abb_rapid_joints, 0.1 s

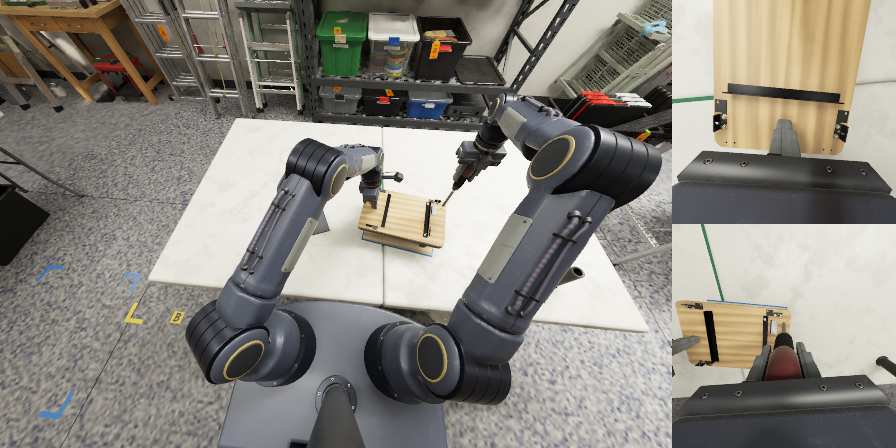R joints 1 41 -16 63 -10 72 -10, 581 -351 268, 1 0 -100, -1 -100 0, 35. L joints -33 73 -20 60 15 54 97, 560 -91 113, -4 -20 -98, -98 18 0, 0. Torso joints 560. Base. Camera 43 5 799, 52 5 -85, 10 -100 0
T_ROB_R: MoveAbsJ [1.5,41.2,-15.9,63.1,-9.6,71.9,-10.3], vmax, fine, tool0;
T_ROB_R: g_MoveTo 34.6;
T_ROB_L: MoveAbsJ [-33.3,73.0,-19.5,60.3,15.2,54.3,97.0], vmax, fine, tool0;
T_ROB_L: g_MoveTo 0.0;
Set_torso [560.3];
Set_base [0.0,0.0,0.0];

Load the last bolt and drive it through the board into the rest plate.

T_ROB_R: MoveAbsJ [1.6,41.5,-15.8,62.8,-9.4,72.2,-10.3], vmax, fine, tool0;
T_ROB_R: g_MoveTo 0.3;
Set_base [0.0,0.1,0.0];
